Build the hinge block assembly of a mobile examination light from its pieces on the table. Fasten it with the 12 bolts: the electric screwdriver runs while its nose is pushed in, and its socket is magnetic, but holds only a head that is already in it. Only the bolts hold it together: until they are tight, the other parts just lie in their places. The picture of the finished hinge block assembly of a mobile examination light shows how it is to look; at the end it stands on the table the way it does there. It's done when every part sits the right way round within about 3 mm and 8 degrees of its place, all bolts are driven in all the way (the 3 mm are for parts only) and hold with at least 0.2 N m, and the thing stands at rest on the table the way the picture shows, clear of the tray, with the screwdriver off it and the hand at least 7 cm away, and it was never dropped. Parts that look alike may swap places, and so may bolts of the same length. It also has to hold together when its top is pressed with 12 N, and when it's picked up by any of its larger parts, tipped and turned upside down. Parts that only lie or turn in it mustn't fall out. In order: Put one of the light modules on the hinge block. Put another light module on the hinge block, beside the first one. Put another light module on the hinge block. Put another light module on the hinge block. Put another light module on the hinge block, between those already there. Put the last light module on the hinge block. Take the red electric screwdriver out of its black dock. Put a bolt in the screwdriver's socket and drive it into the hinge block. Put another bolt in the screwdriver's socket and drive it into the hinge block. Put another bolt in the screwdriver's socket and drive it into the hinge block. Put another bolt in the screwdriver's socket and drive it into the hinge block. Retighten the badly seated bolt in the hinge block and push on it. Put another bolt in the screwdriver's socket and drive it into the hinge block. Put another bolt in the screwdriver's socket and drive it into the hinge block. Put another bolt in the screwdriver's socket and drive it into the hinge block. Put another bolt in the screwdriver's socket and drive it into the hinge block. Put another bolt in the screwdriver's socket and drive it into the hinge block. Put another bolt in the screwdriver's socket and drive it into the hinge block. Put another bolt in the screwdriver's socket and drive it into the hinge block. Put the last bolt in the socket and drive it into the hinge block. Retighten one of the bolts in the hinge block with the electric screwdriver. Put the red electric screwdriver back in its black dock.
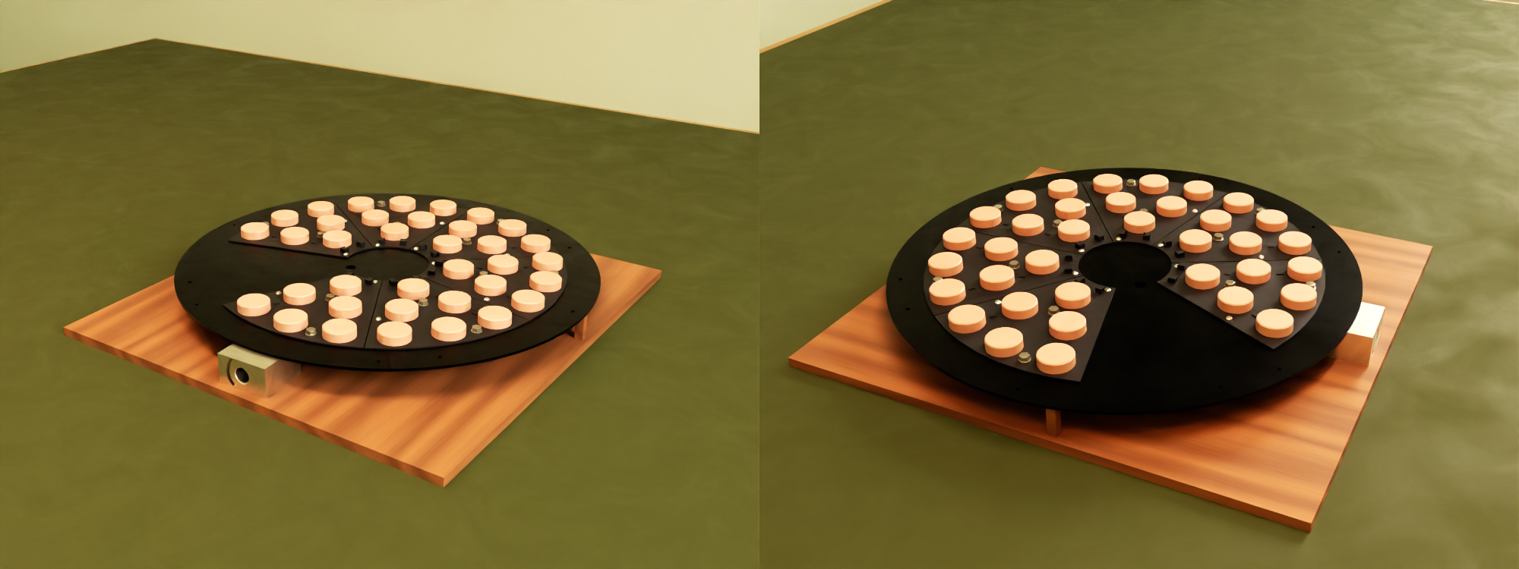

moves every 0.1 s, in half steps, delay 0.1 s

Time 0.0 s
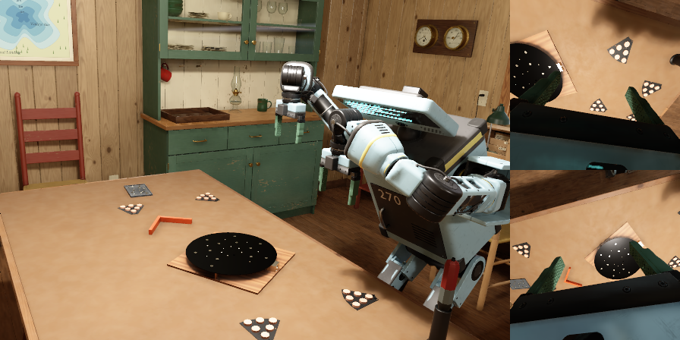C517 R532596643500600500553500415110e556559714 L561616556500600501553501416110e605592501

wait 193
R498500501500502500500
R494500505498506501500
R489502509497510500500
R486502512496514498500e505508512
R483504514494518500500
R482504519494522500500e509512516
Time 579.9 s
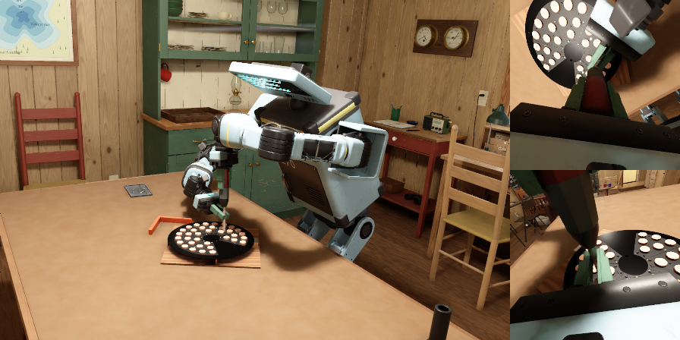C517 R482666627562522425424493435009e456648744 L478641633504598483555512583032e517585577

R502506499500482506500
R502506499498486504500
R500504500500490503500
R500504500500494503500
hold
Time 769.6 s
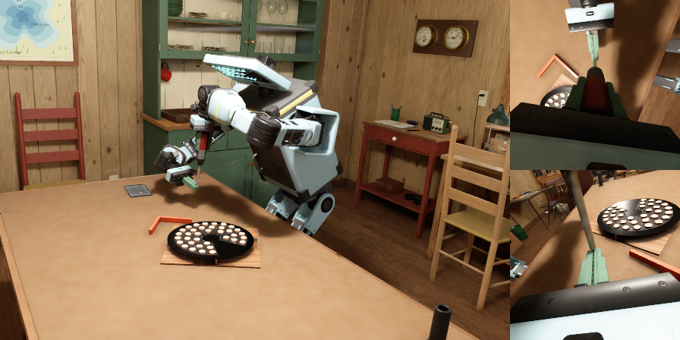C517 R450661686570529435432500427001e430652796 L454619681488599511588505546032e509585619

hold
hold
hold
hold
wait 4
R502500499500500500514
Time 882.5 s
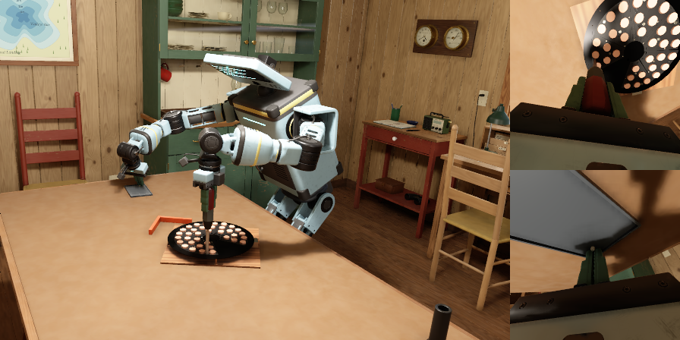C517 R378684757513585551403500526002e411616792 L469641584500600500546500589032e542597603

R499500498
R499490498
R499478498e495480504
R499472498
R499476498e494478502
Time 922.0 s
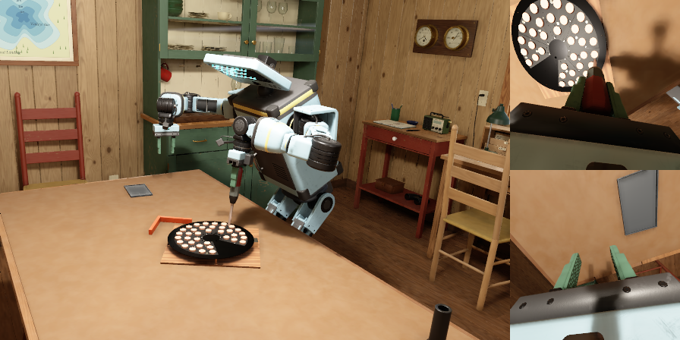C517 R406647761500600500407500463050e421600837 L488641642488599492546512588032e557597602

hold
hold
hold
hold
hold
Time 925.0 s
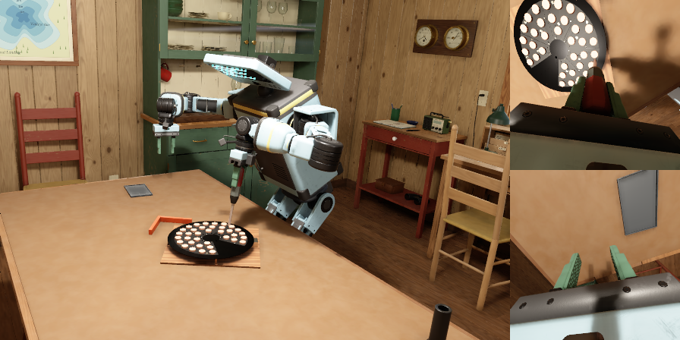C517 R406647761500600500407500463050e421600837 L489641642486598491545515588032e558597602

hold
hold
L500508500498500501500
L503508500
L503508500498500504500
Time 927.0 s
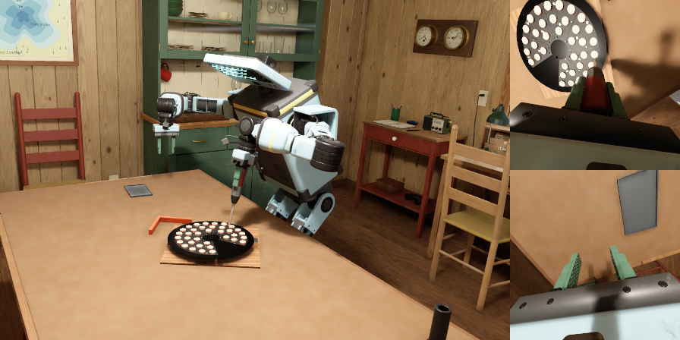C517 R406647761500600500407500463050e421600837 L490641643482598488545518588032e560597602

hold
hold
hold
hold
hold
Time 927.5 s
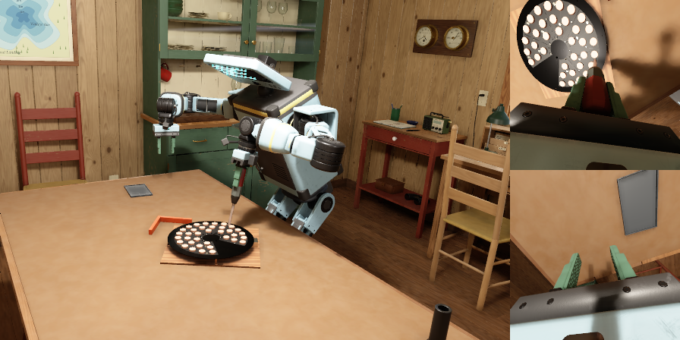C517 R406647761500600500407500463050e421600837 L490641643482598488545518588032e560597602

hold
hold
hold
hold
hold
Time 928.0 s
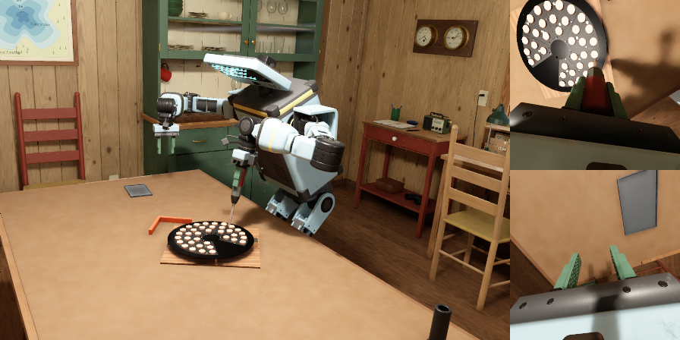C517 R406647761500600500407500463050e421600837 L490641643482598488545518588032e560597602

hold
hold
hold
hold
hold
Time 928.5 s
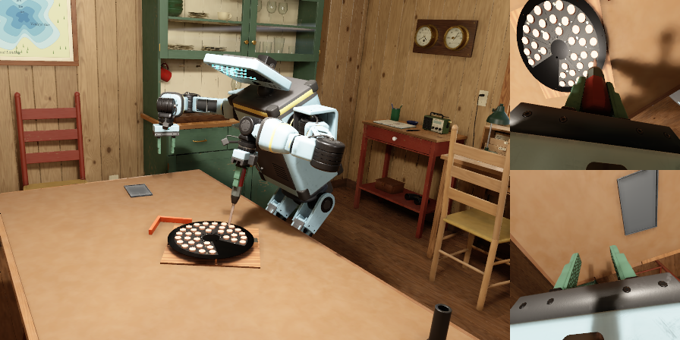C517 R406647761500600500407500463050e421600837 L490641643482598488545518588032e560597602

hold
hold
hold
hold
hold
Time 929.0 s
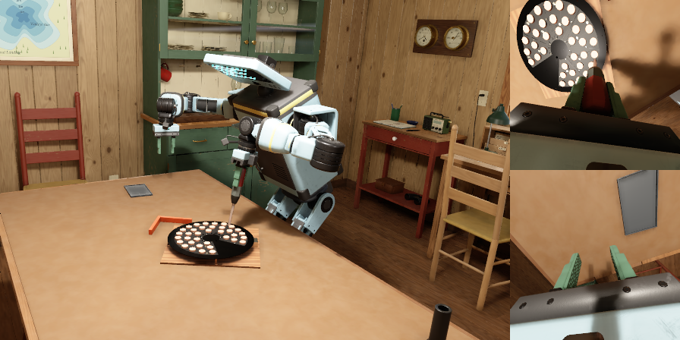C517 R406647761500600500407500463050e421600837 L490641643482598488545518588032e560597602

hold
hold
hold
hold
hold
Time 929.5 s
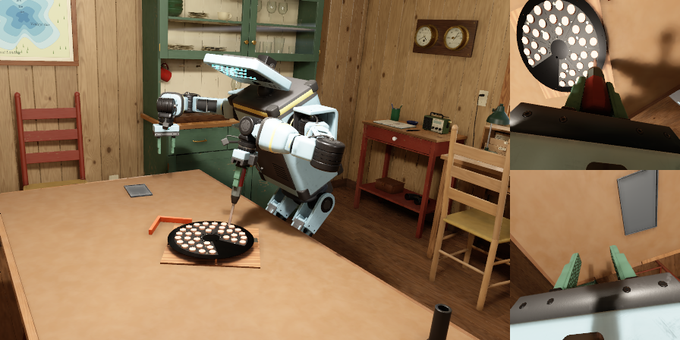C517 R406647761500600500407500463050e421600837 L490641643482598488545518588032e560597602

L497508497
L496508495502500499500
L496508495503500497500
L496508495
L495508497500500497500
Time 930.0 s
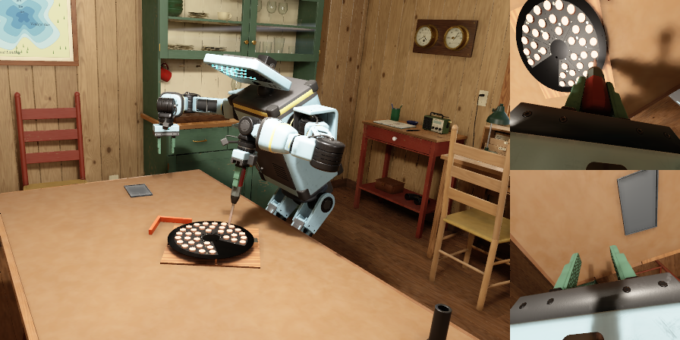C517 R406647761500600500407500463050e421600837 L490641643483598489545517588032e560597602

L493508495502500496500
L492508494
L493508495502500499500
L493508495502500499500
L493508495502500499500
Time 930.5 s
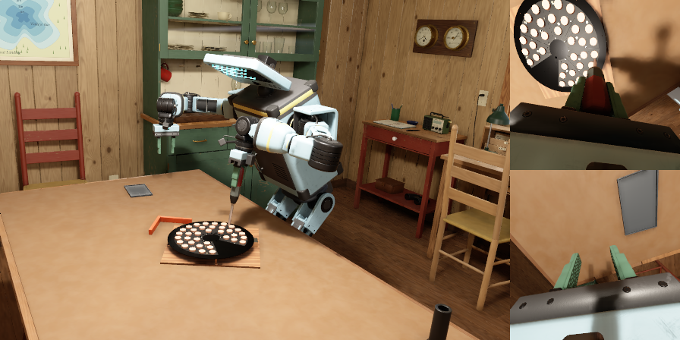C517 R406647761500600500407500463050e421600837 L489641642486599491545514588032e558597602

L493508495
L493508495500500500500
L493508495502500499500
L493508495
L493508495500500500500
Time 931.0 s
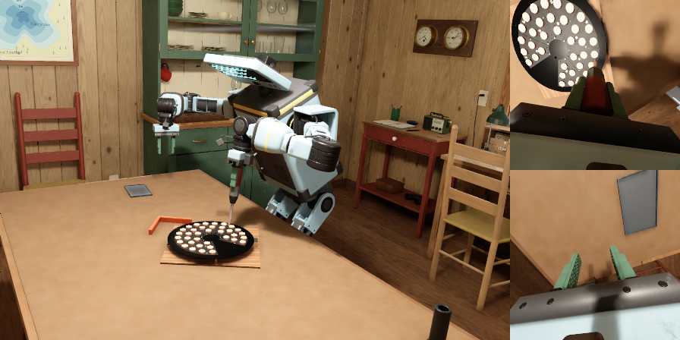C517 R406647761500600500407500463050e421600837 L488641642489599492545512588032e557597602

L496508495
hold
hold
hold
hold
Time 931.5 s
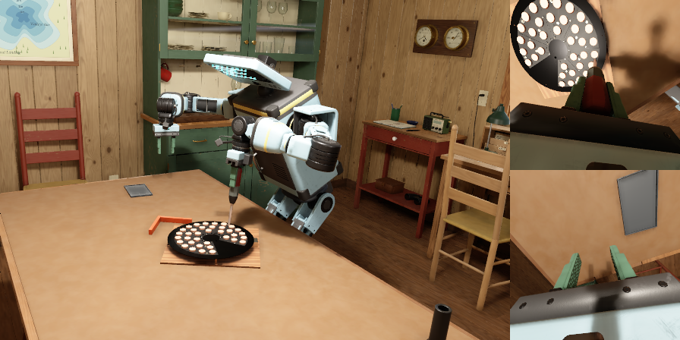C517 R406647761500600500407500463050e421600837 L488641641489599493545511588032e556597602

hold
hold
hold
hold
hold
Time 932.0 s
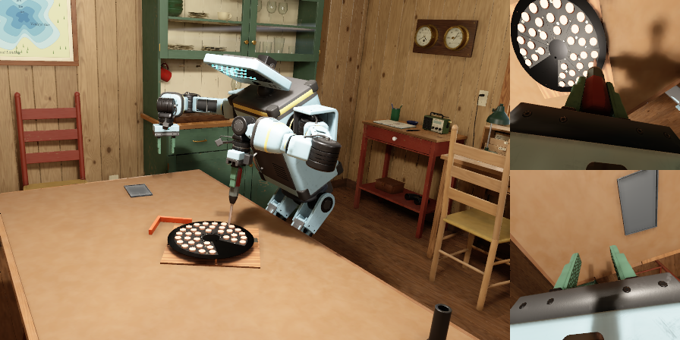C517 R406647761500600500407500463050e421600837 L488641642489599493545511588032e556597602

hold
hold
hold
hold
hold
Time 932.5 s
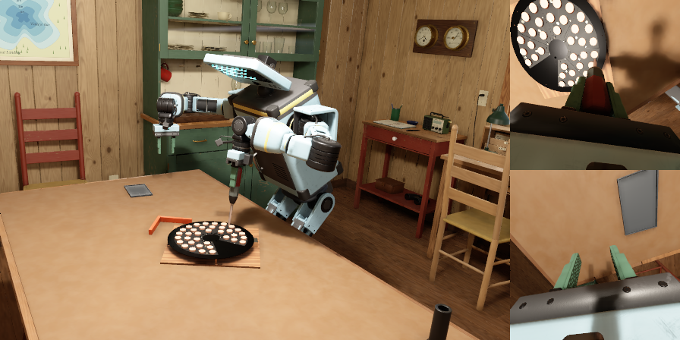C517 R406647761500600500407500463050e421600837 L488641642489599493545511588032e556597602

hold
L495508497
L493508495500500500500
L493508495
L493508495500502500500
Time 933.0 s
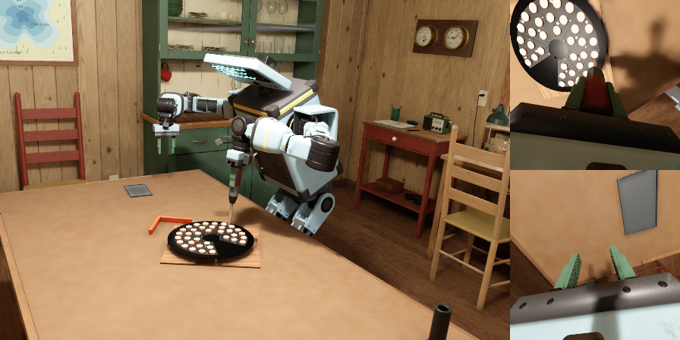C517 R406647761500600500407500463050e421600837 L487641641490599494545510588032e556597602

L493508495500502500500
L493508495500500500500
L493508495500500500500
L495508494500500500500
L493508492500500500500
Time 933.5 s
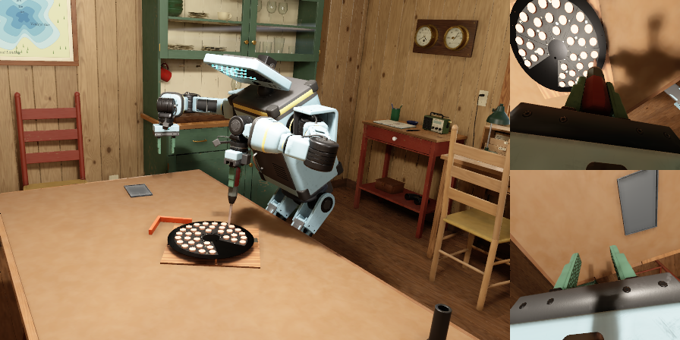C517 R406647761500600500407500463050e421600837 L487641641492600495546508588032e554597602

hold
L493508495498500501500
L495508497498500501500
hold
hold
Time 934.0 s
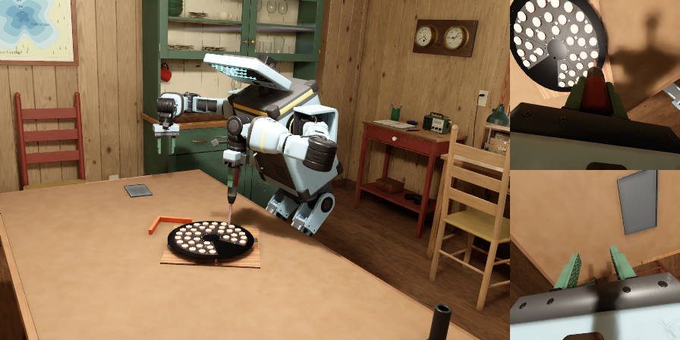C517 R406647761500600500407500463050e421600837 L486640640494600496546506588032e554597602

hold
hold
hold
hold
hold
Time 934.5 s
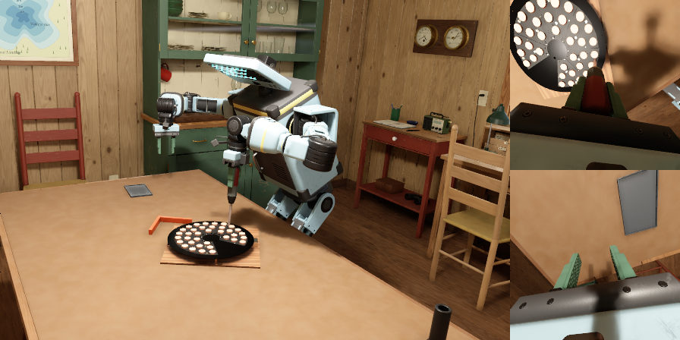C517 R406647761500600500407500463050e421600837 L486640640494600496546507588032e554597602

hold
hold
hold
hold
hold
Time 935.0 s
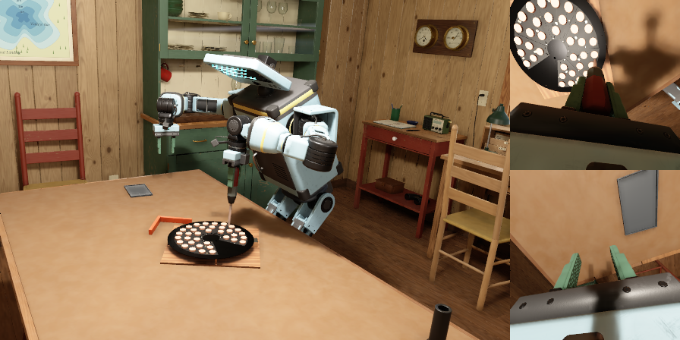C517 R406647761500600500407500463050e421600837 L486640640494600496546507588031e554597602

hold
L496510495
L495508497498500501500
L493508495500500500500
hold
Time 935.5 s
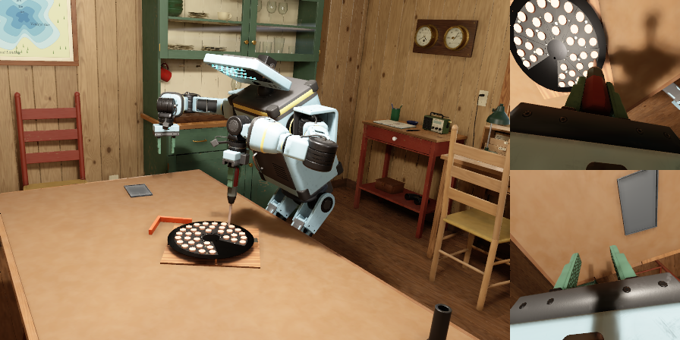C517 R406647761500600500407500463050e421600837 L486640640494600496546506588032e553597602

L493508495500500500500
hold
L495508497500500500500
hold
L496508495
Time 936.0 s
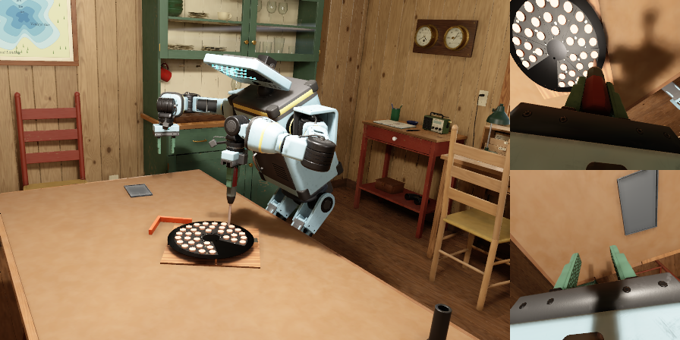C517 R406647761500600500407500463050e421600837 L485640640496600498547504588032e552597602

hold
hold
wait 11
L495508497498500501500
hold
L493508495500500500500
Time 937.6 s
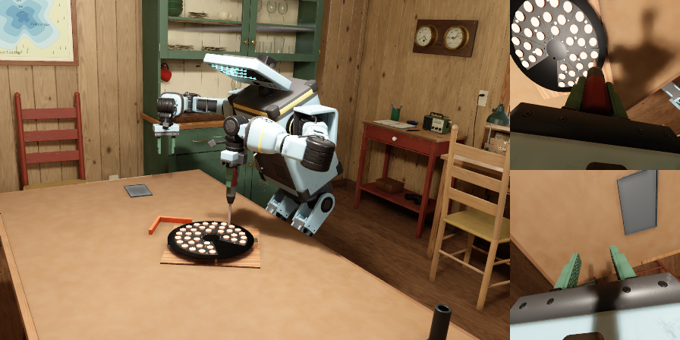C517 R406647761500600500407500463050e421600837 L485640640497600498547503588032e552597602

hold
L495508494500500500500
hold
L495508497500500500500
L493508495
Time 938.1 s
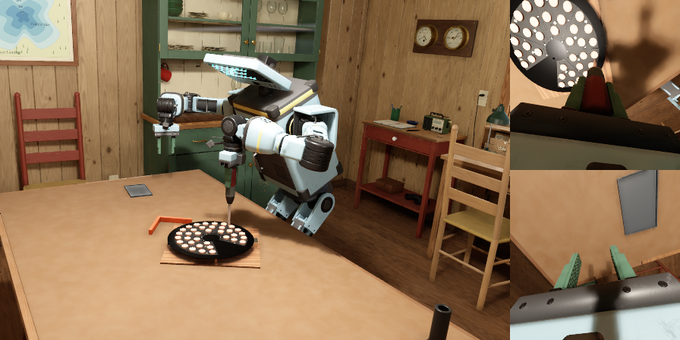C517 R406647761500600500407500463050e421600837 L484640639499600500547501588032e551597602

L493508495500500500500
hold
L496508495498500501500
L496508495498500501500
hold
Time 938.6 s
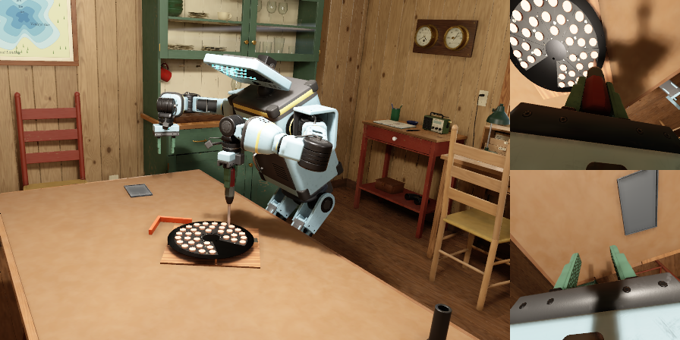C517 R406647761500600500407500463050e421600837 L483640639501600501547499588032e550597602

L497508497498500501500
hold
L497508497
hold
hold
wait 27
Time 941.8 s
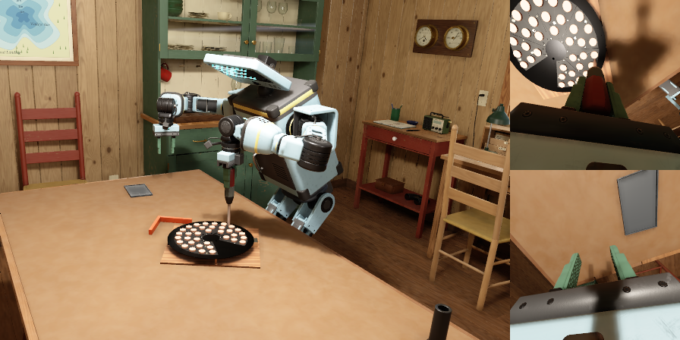C517 R406647761500600500407500463050e421600837 L483640639501600501547499588032e550597602

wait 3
L500506500497500503500
L503506500
L503506500497500505500
L503506500
L503506500497500503500
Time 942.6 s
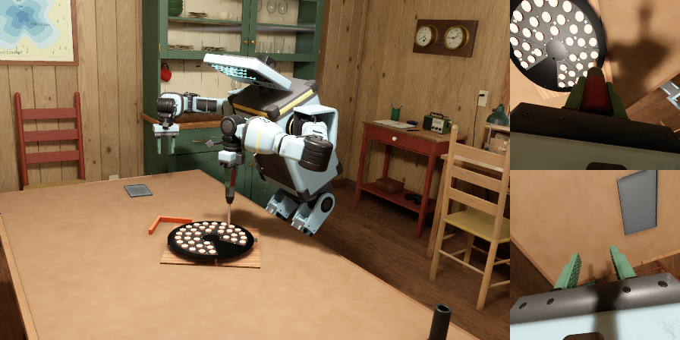C517 R406647761500600500407500463050e421600837 L484640639499600500547501588032e551597602

L503506500497500503500
L504506502495500504500
L504504502
L503504500497500503500
L503504500498500504500
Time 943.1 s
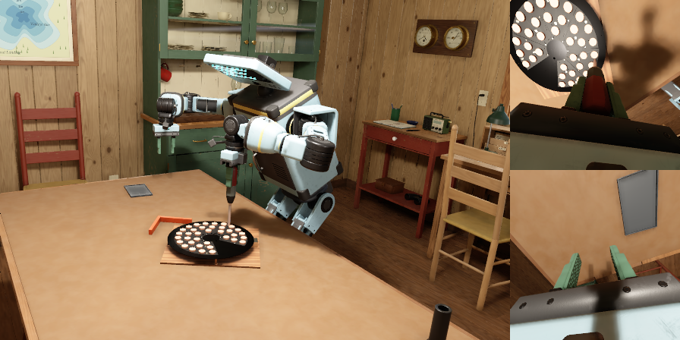C517 R406647761500600500407500463050e421600837 L485640640496600498547504588032e552597602

L504504502
L504504502497498503500
L505504503497500503500
L504502502497500503500
L504502502
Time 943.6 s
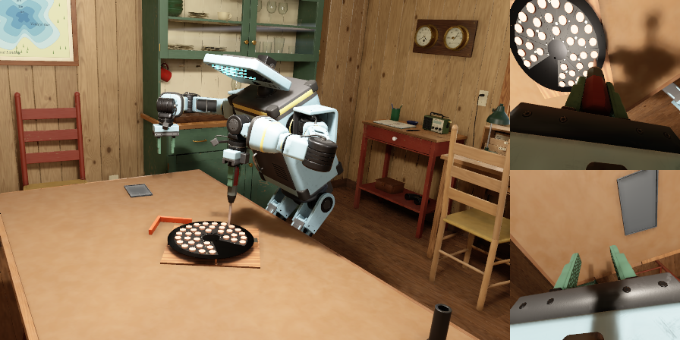C517 R406647761500600500407500463050e421600837 L486640641493600496546507588032e554597602

hold
L503504500500500500500
hold
L500504500
hold
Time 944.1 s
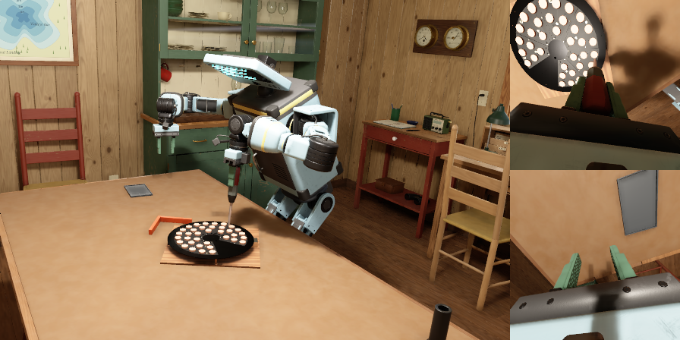C517 R406647761500600500407500463050e421600837 L487640641492600495546508588032e554597602

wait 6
L500502500
hold
L500500500
hold
hold
hold
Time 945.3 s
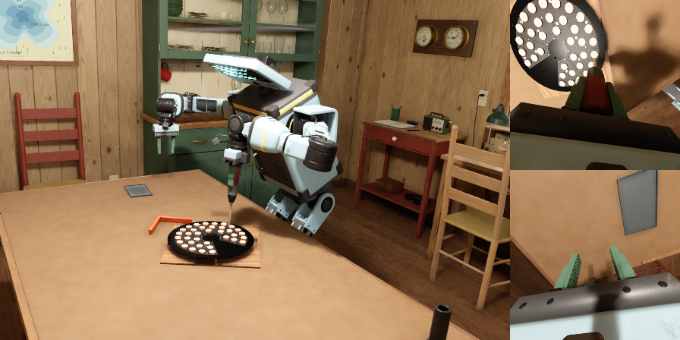C517 R406647761500600500407500463050e421600837 L486639641493600495546508588032e554597602

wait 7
L500500500
hold
L500498500
L500496500
hold
hold
hold
hold
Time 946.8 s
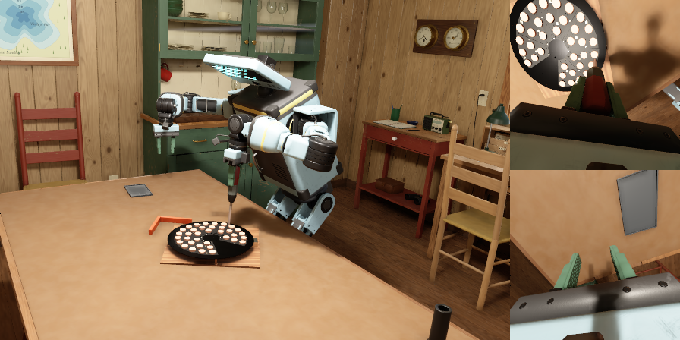C517 R406647761500600500407500463050e421600837 L486639641493600495546507588032e554597602

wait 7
L501496502
L503494500
L503492500e503490500
hold
hold
hold
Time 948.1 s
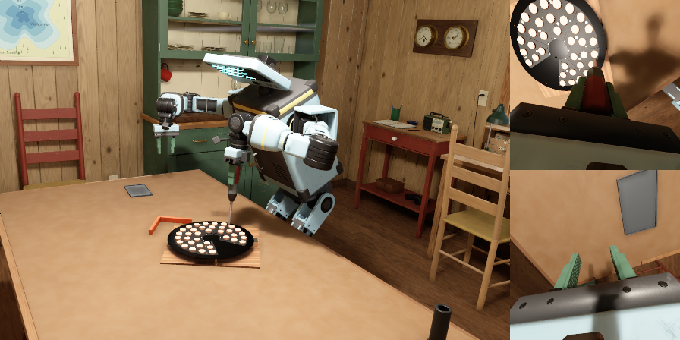C517 R406647761500600500407500463050e421600837 L487638641492600495546508588032e555596602

L500498500
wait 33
L501496502
L501494502
L500490500
L500488497500500497500
